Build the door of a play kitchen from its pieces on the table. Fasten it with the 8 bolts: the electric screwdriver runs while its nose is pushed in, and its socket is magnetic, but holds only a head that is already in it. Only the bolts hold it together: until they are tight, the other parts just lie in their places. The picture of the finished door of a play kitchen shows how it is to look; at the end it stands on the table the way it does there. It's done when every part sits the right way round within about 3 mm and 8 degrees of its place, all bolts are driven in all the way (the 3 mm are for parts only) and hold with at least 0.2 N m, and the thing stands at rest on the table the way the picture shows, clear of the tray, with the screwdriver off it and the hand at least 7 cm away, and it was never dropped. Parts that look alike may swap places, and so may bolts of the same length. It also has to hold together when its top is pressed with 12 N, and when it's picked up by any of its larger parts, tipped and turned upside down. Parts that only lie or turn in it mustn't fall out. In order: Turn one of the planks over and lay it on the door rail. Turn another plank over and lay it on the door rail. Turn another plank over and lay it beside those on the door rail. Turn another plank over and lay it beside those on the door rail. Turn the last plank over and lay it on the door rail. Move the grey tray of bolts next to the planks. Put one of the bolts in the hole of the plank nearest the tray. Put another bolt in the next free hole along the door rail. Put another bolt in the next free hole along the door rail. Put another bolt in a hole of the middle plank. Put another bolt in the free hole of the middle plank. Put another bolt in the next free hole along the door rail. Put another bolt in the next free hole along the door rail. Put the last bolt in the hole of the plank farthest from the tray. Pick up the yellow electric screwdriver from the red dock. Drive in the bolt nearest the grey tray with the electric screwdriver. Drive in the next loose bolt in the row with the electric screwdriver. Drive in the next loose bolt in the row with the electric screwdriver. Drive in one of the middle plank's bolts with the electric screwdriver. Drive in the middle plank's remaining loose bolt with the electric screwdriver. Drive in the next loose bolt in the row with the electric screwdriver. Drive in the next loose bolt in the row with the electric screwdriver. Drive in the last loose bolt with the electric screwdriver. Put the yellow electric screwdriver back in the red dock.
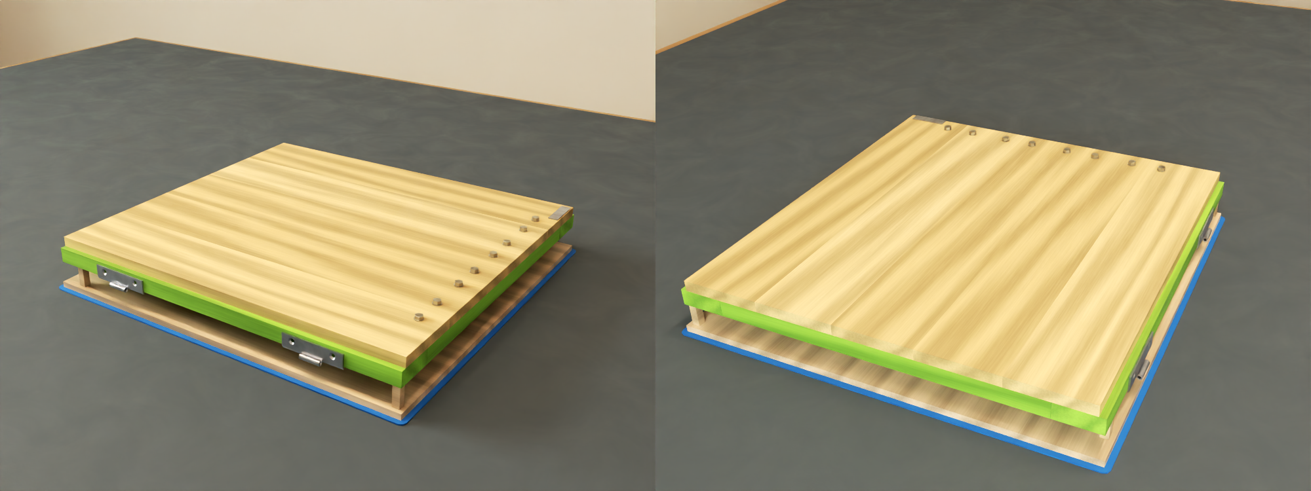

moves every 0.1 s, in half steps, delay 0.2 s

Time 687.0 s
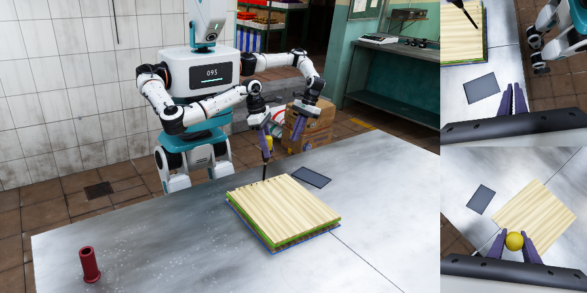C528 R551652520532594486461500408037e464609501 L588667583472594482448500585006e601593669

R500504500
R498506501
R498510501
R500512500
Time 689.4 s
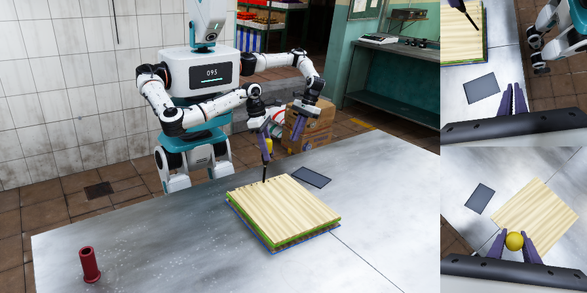C528 R552654520532594486461500408037e464610501 L588667583472594482448501585006e601593669

hold
hold
R500510500
hold
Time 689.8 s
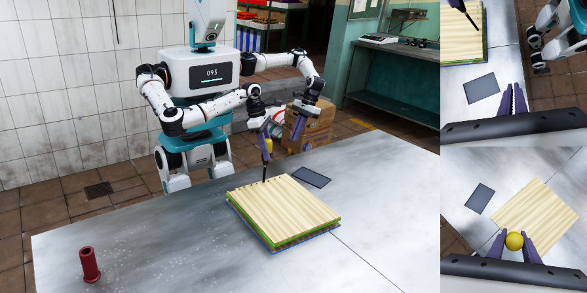C528 R552654520532594486461500408037e464610501 L588667583472594482448500585006e601593669

hold
R500510500
hold
R498510501
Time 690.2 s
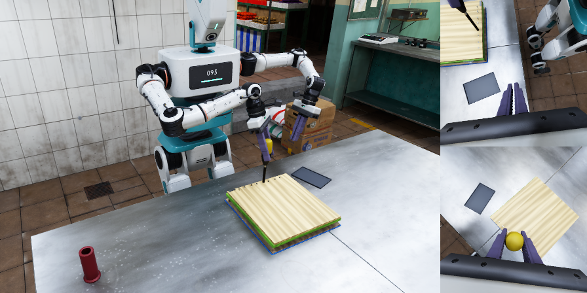C528 R552655520532594486461500408037e464610501 L588667583472594482448500585006e601593669

hold
R500510500
hold
hold
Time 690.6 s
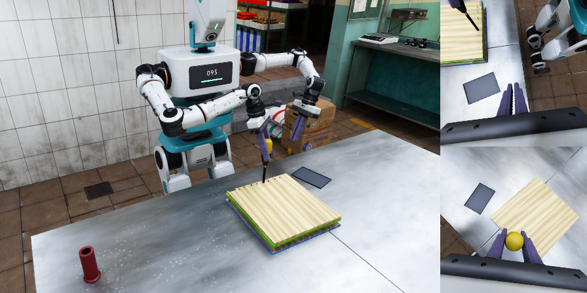C528 R552655520532594486461500408037e464611501 L588667583472594482448501585006e601593669

R499510498
hold
hold
R500510500
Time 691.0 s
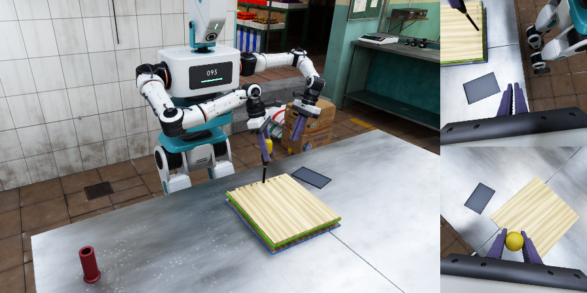C528 R552655520532594486461500408037e464611501 L588667583472594482448501585006e601593669

hold
hold
hold
hold
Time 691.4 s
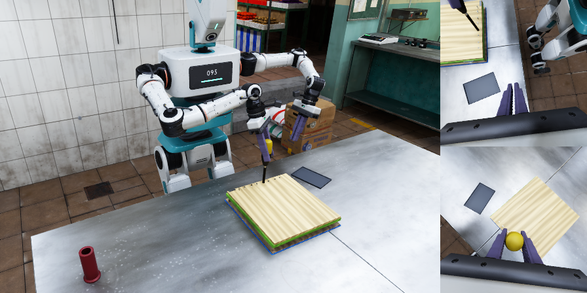C528 R552655520532594486461500408037e464611501 L588667583472594482448500585006e601593669

hold
hold
hold
hold
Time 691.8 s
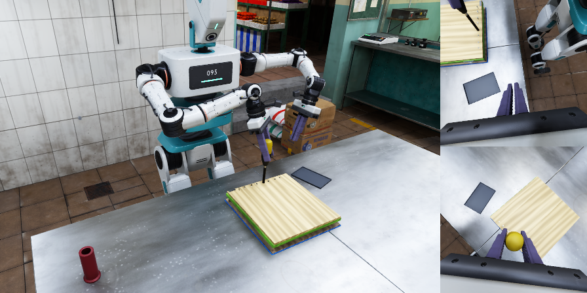C528 R552655520532594486461500408037e464611501 L588667583472594482448500585006e601593669

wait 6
R500506500
R499502498
R499494498
R500484500
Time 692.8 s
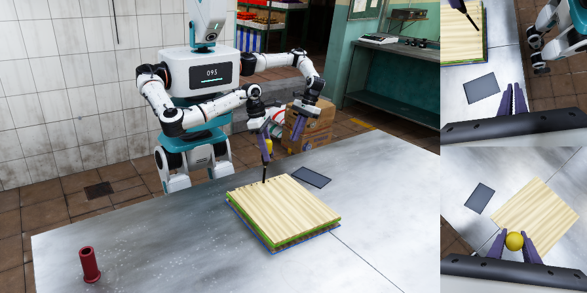C528 R552655520532594486461500408037e464611501 L588667583472594482448500585006e601593669

R498472501
R496462500
R487472494
R473486487e475490486
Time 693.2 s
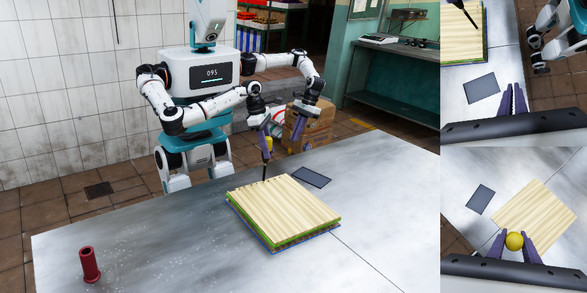C528 R551650520532594486461500408037e464608501 L588667583472594482448500585006e601593669

R468496485
R473498487
R482498492
R492498497
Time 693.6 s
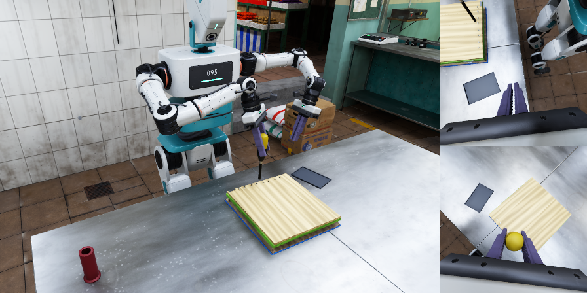C528 R545648517532594486461500408037e459607498 L588667583472594482448500585006e601593669

hold
hold
hold
hold
hold
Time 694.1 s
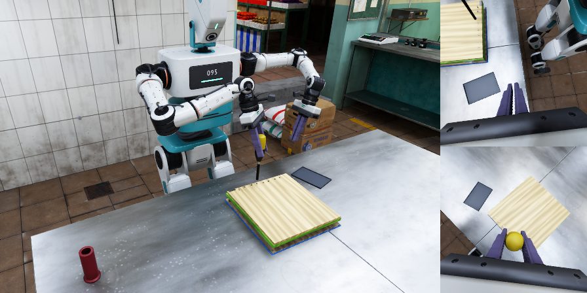C528 R544648517532594486461500408037e458608498 L588667583472594482448500585006e601593669

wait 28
R499504498
R499512498
R497514499
R498512501
R500510500
R500508500
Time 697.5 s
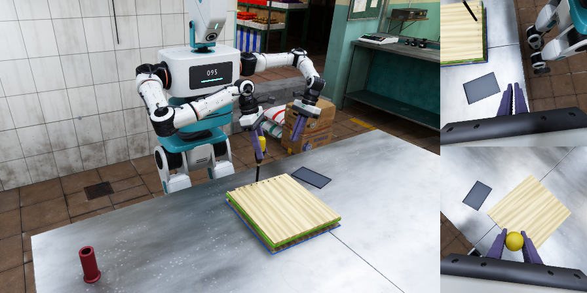C528 R544651516532594486461500408037e457609498 L588667583472594482448500585006e601593669

R498506501
R498506501
R500510500
R499512498
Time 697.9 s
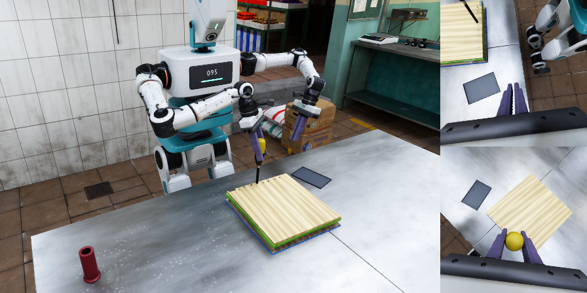C528 R544652517532594486461500408037e457610498 L588667583472594482448500585006e601593669

R499512498
R499512498
R499510498
R499510498
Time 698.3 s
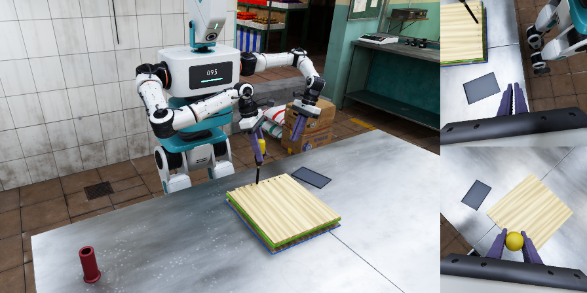C528 R544654516532594486461500408037e456611498 L588667583472594482448501585006e601593669

hold
R497510499
hold
hold
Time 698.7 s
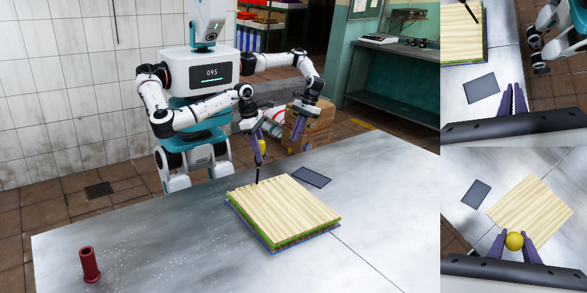C528 R544654516532594487461500408037e456611498 L588667583472594482448500585006e601593669

hold
hold
R500510500
hold
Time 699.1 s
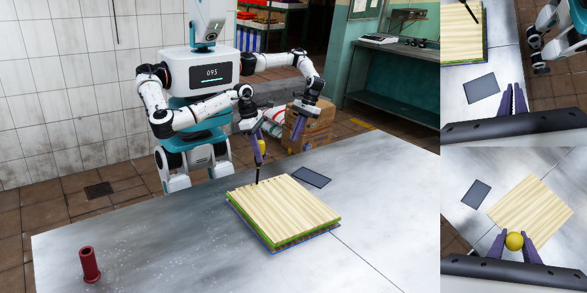C528 R544654516533594487461500408037e456611498 L588667583472594482448500585006e601593669

hold
hold
hold
R498510501
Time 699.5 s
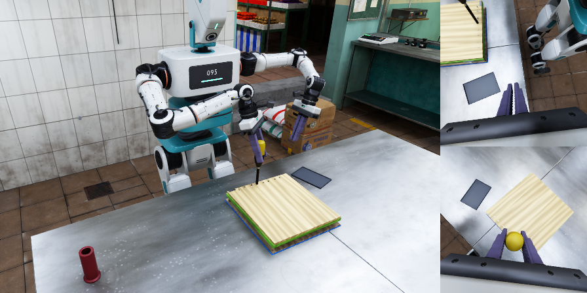C528 R544654516532594486461500408037e456611498 L588667583472594482448500585006e601593669

hold
R499510498
R499510498
hold
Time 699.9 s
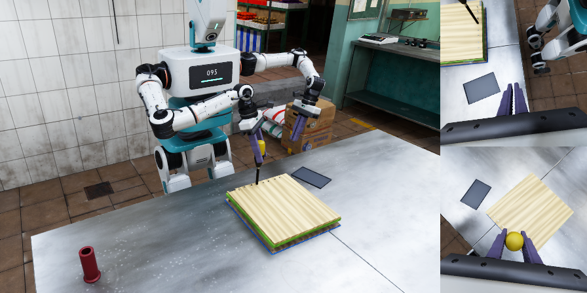C528 R544654517532594486461500408037e456611498 L588667583472594482448501585006e601593669

hold
R500510500
hold
hold
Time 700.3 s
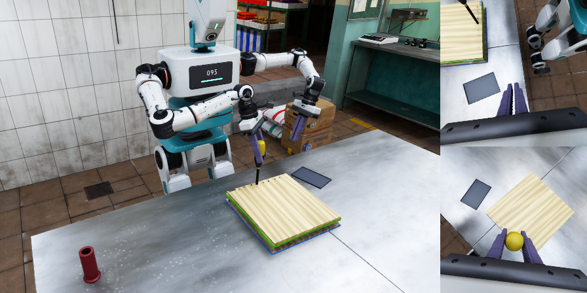C528 R544655516532594486461500408037e456611498 L588667583472594482448501585006e601593669

hold
hold
R499510498
hold
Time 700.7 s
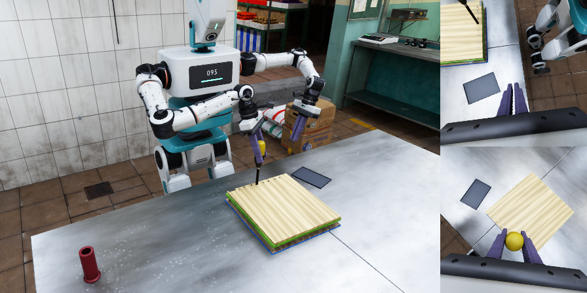C528 R544655516532594486461500408037e456611498 L588667583472594482448501585006e601593669

hold
R498510501
hold
hold
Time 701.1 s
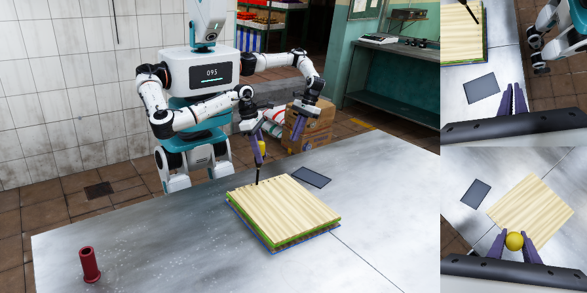C528 R544655516532594486461500408037e456611498 L588667583472594482448501585006e601593669

hold
hold
R497510499
hold
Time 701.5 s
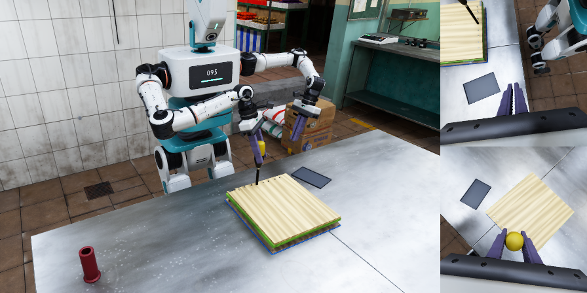C528 R544655517532594486461500408037e456611498 L588667583472594482448500585006e601593669

hold
hold
hold
hold
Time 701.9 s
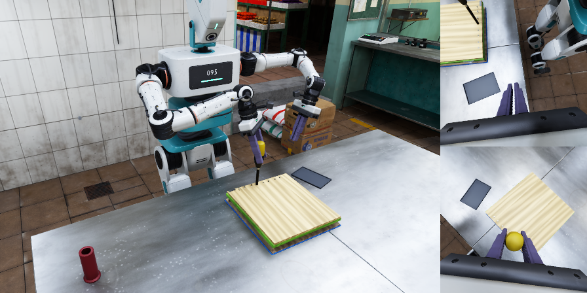C528 R544655516533594486461500408037e456612498 L588667583472594482448500585006e601593669

hold
R499510498
hold
hold
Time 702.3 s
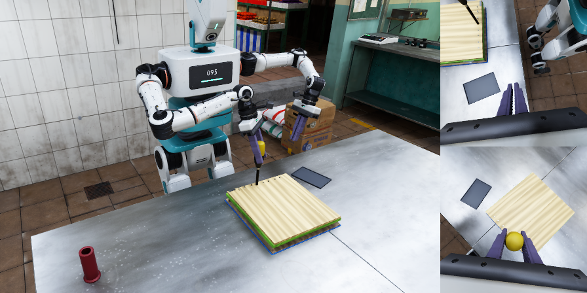C528 R544655516533593486461500408037e456612498 L588667583472594482448500585006e601593669

hold
hold
hold
hold
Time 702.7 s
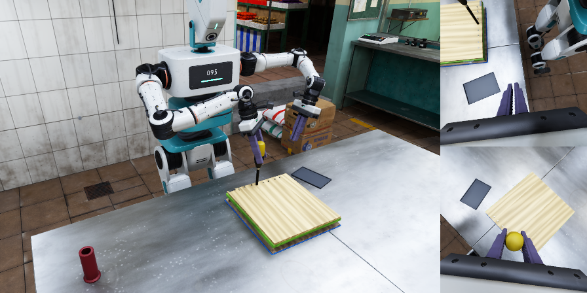C528 R544655516533594486461500408037e456612498 L588667583472594482448501585006e601593669

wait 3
R498506501
R498500501
R499492498
R499480498
R497470497
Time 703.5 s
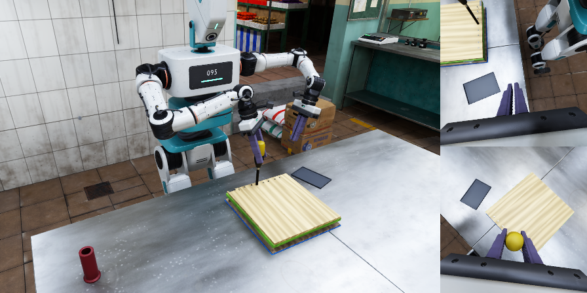C528 R544655516533594486461500408037e456611498 L588667583472594482448500585006e601593669

R489464494
R479476491
R475488486
R479496489
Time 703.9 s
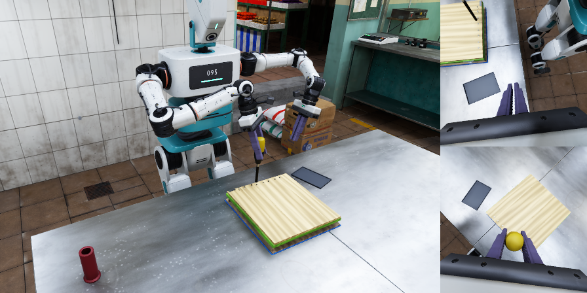C528 R543649515532594486461500408037e455608497 L588667583472594482448500585006e601593669

R488498496
hold
hold
hold
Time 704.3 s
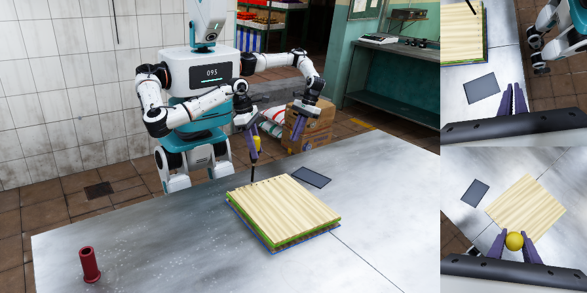C528 R539648514532594486461500408037e452609496 L588667583472594482448500585006e601593669

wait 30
R500500500
R500508500
R498514501
R498514501
R498512501
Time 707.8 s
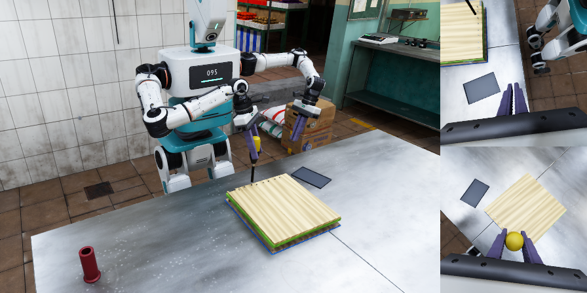C528 R539650514532594486461500408037e452610496 L588667583472594482448500585006e601593669

R500508500
R500506500
R500504500
R500506500
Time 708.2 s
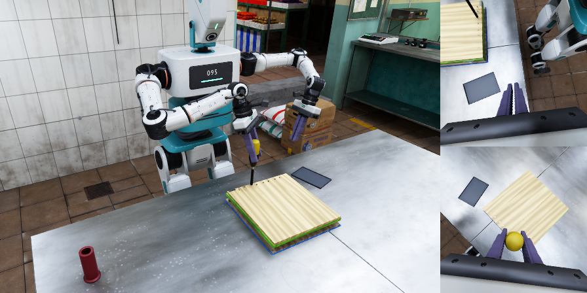C528 R539653514532594486461500408037e451611496 L588667583472594482448500585006e601593669

R498506501
R497510499
R499512498
hold
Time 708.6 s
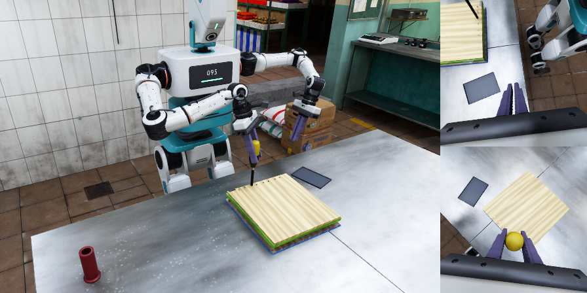C528 R539653514532594486461500408037e451611496 L588667583472594482448501585006e601593669

R500510500
R500512500
hold
R497510499
